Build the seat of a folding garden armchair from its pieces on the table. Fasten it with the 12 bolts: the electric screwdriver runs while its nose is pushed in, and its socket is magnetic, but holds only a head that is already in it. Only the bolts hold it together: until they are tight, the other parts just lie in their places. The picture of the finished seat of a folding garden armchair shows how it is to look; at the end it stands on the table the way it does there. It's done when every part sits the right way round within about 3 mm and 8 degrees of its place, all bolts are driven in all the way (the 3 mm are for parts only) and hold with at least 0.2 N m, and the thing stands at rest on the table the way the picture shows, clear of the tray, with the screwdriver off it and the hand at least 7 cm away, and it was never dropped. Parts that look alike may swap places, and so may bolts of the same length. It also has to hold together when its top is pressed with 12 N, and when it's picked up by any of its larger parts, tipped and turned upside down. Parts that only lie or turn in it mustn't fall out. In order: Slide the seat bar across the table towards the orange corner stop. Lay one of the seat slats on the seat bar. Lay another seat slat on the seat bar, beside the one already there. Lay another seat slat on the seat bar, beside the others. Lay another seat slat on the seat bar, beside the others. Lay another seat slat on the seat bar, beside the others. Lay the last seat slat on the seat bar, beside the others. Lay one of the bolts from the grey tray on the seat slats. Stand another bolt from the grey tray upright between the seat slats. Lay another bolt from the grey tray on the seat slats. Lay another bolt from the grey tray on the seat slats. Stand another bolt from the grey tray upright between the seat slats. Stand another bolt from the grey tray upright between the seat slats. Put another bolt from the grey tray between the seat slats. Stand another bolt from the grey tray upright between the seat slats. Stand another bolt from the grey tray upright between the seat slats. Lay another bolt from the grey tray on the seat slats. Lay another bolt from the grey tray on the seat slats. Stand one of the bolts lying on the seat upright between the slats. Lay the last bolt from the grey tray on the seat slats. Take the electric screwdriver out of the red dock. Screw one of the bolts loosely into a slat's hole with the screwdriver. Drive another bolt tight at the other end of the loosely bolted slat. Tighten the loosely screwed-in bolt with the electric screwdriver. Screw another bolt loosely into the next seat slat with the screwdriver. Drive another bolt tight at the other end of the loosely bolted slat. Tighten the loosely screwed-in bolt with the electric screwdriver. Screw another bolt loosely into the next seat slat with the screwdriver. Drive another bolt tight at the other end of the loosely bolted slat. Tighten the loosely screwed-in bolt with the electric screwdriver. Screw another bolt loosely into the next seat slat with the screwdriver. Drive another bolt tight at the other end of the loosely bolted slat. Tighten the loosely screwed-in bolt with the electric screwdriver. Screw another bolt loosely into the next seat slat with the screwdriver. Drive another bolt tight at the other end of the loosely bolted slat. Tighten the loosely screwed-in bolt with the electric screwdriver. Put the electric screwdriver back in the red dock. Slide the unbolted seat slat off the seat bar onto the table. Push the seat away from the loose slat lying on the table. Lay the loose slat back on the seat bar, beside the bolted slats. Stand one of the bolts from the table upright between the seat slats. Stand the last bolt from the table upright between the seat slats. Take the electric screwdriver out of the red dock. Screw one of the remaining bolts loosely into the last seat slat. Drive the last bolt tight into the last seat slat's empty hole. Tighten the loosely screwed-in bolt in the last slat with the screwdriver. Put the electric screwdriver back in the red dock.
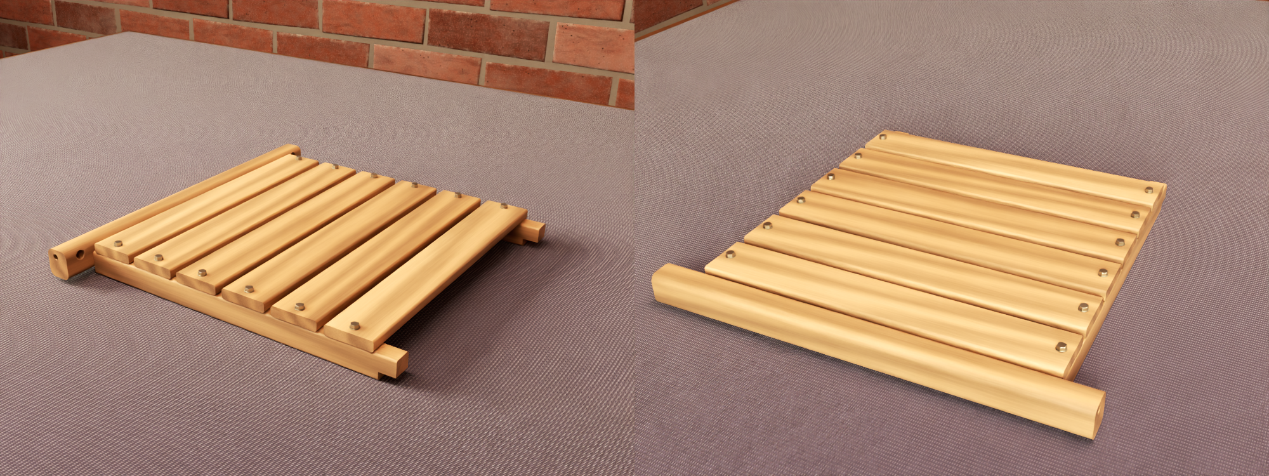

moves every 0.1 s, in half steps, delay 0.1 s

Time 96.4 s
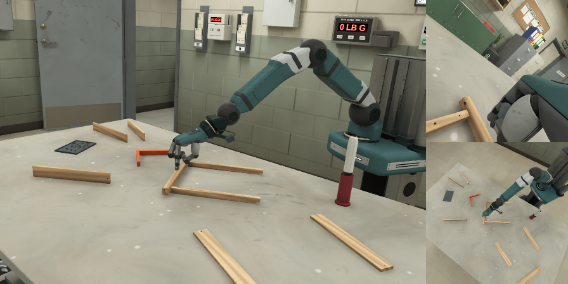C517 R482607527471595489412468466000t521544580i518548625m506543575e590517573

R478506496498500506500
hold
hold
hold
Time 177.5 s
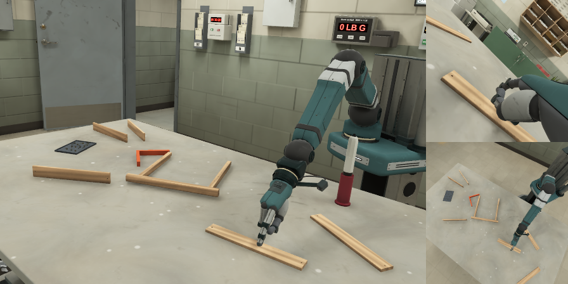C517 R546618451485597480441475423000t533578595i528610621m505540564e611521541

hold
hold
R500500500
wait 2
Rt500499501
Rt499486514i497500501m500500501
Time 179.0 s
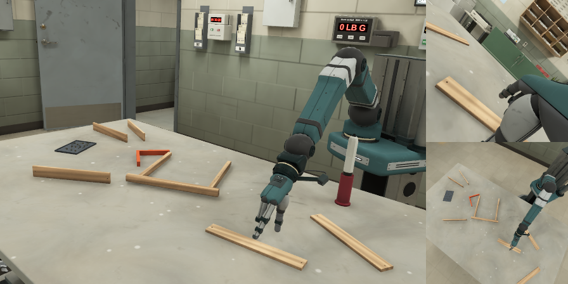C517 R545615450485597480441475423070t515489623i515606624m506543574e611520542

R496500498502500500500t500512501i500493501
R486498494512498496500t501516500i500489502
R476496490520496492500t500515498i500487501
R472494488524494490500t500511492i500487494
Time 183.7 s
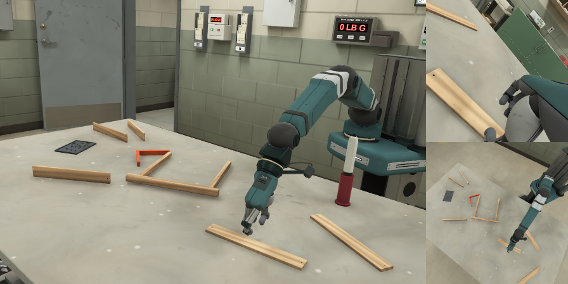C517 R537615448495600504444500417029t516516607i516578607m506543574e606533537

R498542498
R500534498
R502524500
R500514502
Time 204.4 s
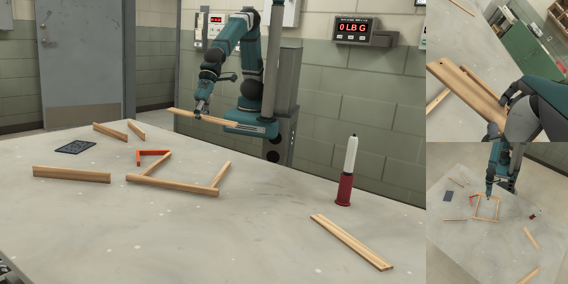C517 R500579569495600503465501406019t517524606i517571607m506545563e543490668

R464570430500494506500
R464568430500494506500
R464564430500494506500
R464562434
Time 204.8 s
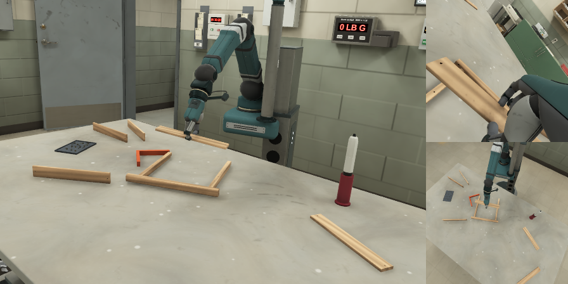C517 R491596553492600504469502405019t517525606i517571607m506545563e533505649

R468560438498496504500
R476552448498496504500
R484538462498496504500
R490522480
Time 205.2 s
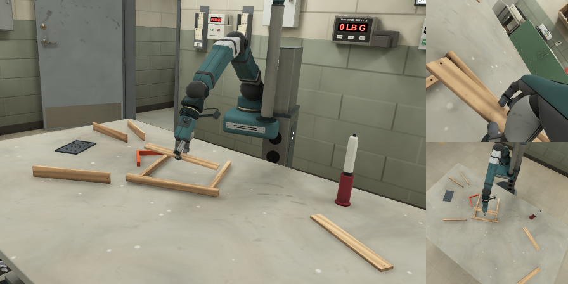C517 R485606542490599505472501404019t517525606i517571607m506545563e529516640

R496508492
hold
R500498500
hold
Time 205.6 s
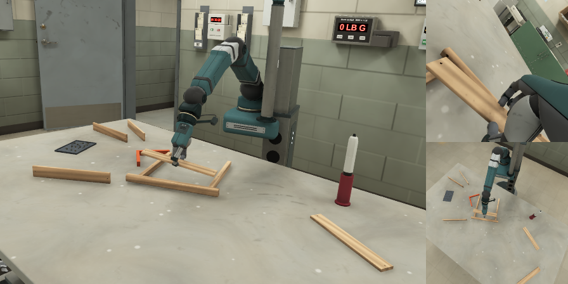C517 R484609539488599504472500404019t517525606i517571607m506545563e528519638

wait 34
R502506500
R504522502
R504538502
R502544502
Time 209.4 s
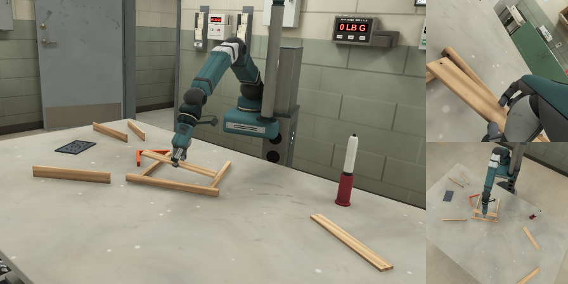C517 R484611539488599503473500404019t517525606i517571607m506545563e528520637

R500542502
R498532502
R498522502t501509498
R500510500
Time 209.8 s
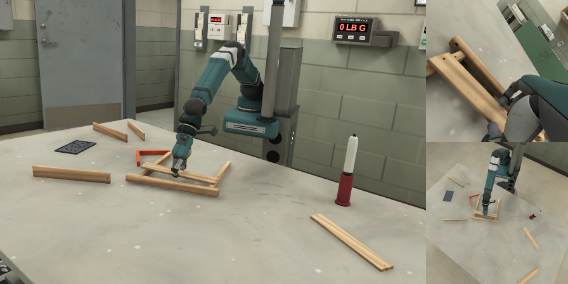C517 R484620539488599504472500404019t517525606i517571607m506545563e527524635

hold
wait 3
Rt500507498i501493497
R498502502t500502499i500498499
Rt500499500i500501500
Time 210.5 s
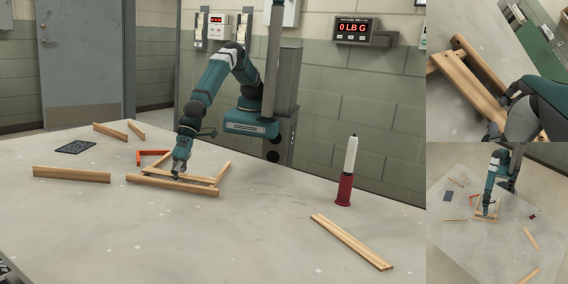C517 R484621539488599503472500404019t517525606i517571607m506545563e527524635

Rt500497500i500503500
hold
hold
Rt499497500i499503500
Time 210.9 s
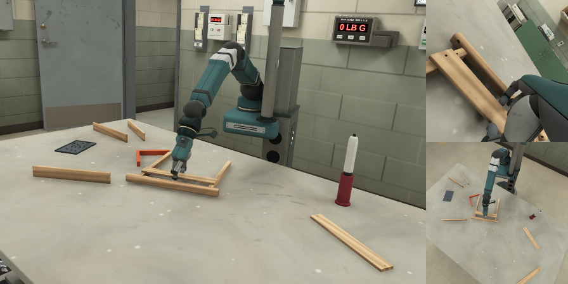C517 R484621539488599504472500404023t517522606i517574607m506545563e527524635

R502496500t499497500i499502500m500499503
R502494502t499497500m500499506
Rt500498500
Rm500500506
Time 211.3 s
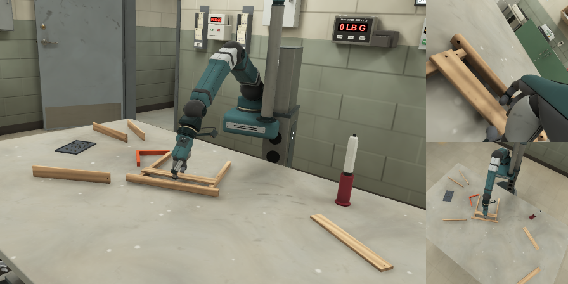C517 R484621539488599504472500404027t516518606i516576607m506544568e527523635

R500498500m500500506
Ri500500501
hold
Rm500500501
R500500500
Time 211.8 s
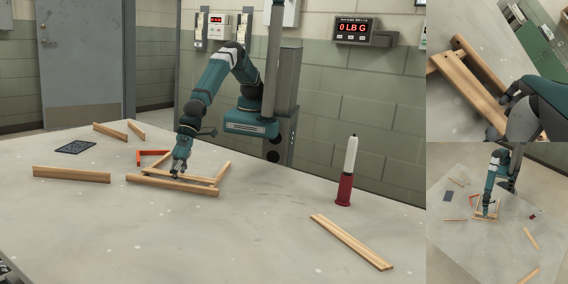C517 R484620539488599504472500404027t516518606i516576608m506544574e527523635

hold
hold
Rm500500501
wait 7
R502498502490506500500
R504496504476514500500
R504494506466518498500
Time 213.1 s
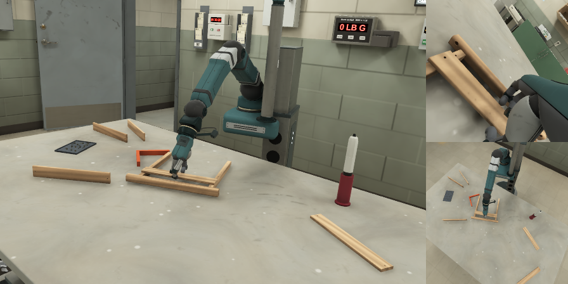C517 R484620539489599499470496405027t516518606i516576608m506544574e527523636

R506494506466518498500
R524498500472510498500
R546504492482500498500
R568506484492492498500
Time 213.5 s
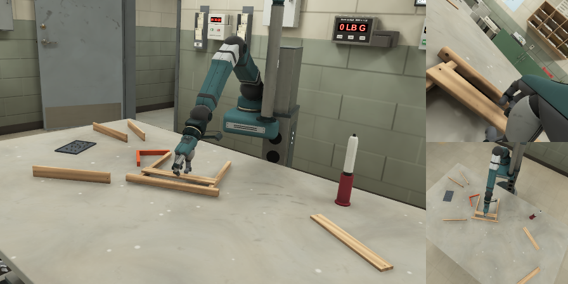C517 R488620539489597479461476411027t516518606i516576608m506544574e529518638

R578504478498488500500
R580500474500486500500
R572498470500488500500
R544498470500492500500
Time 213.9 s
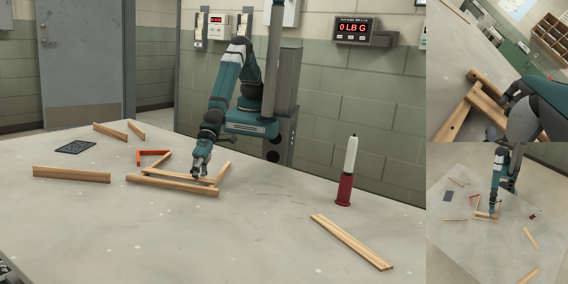C517 R505620533492597476469475408027t516518606i516576608m506544574e536518636

R516500472
R500500474
R496498474
R496498478
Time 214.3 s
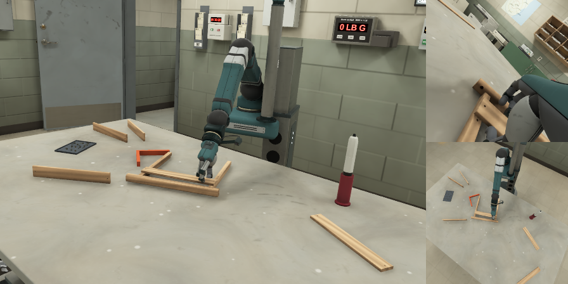C517 R506620528492597476471475408027t516518606i516576608m506544574e536521633

R496498486
R498498490
R498498492
R498498494
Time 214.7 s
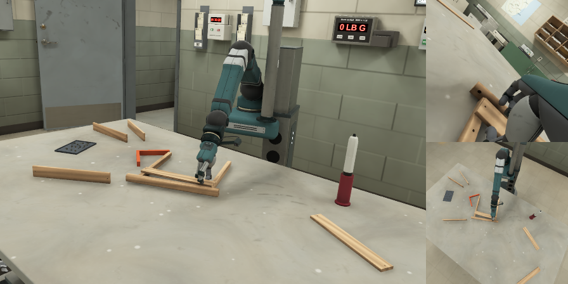C517 R505620525492597476471475408027t516518606i516576608m506544574e536523632

R498498498500500500500
hold
R500500500
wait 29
R492498506500502500500
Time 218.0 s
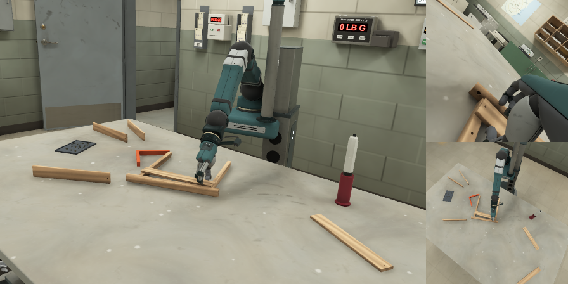C517 R505620525492597476471475408027t516518606i516576608m506544574e536523632

R478500518500504500500
R458500528500508500500
R438502534500512500500
R424502538500514500500
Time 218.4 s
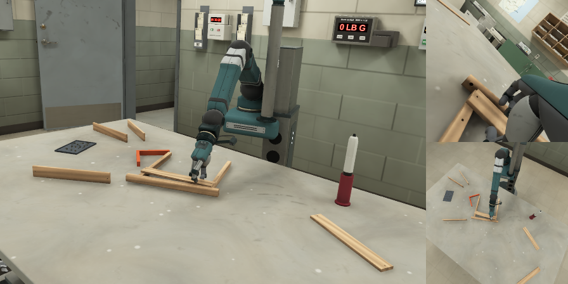C517 R499620529491597476467475409027t516518606i516576608m506544574e534522633

R420500540500514500500
R420496538500514500500
R418496534500514500500
R418498534500514500500
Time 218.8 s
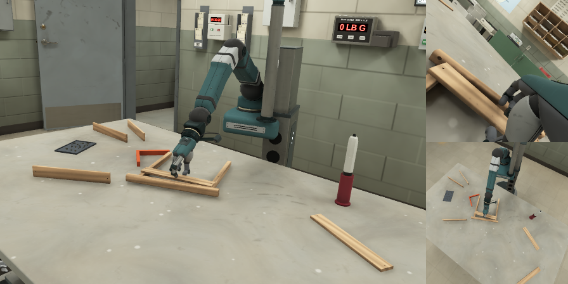C517 R481620537489597477457475413027t516518606i516576608m506544574e527521637

R420500536500514500500
R420502538500514500500
R418502536500514500500
R428502526500510500500
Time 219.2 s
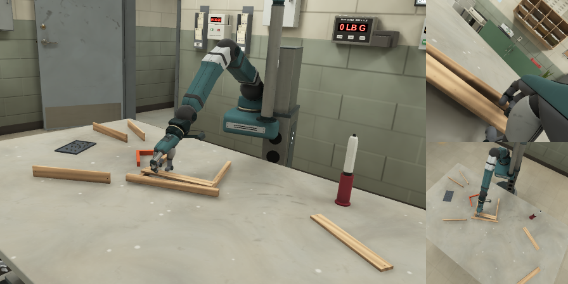C517 R465620544487597478448475418027t516518606i516576608m506544574e520522640

R448500508500506502500
R468498492
R480498482
R488500478
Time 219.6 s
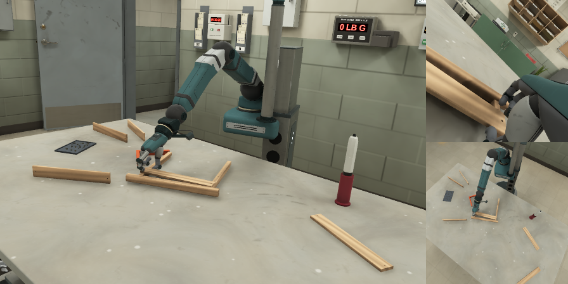C517 R457620543486597479446474420027t516518606i516576608m506544574e517526640

R494498476
R496498482500498500500
R496498488
R498498492
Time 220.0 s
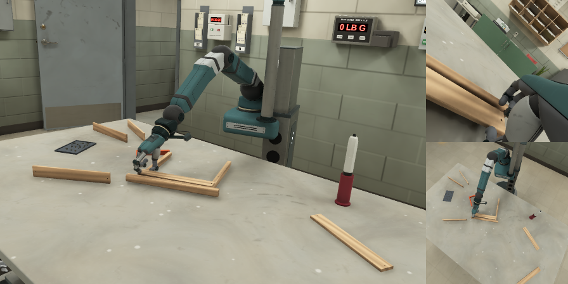C517 R456619539486597479447475419027t516518606i516576608m506544574e516529638

R500500494
R500498496
hold
R498500498
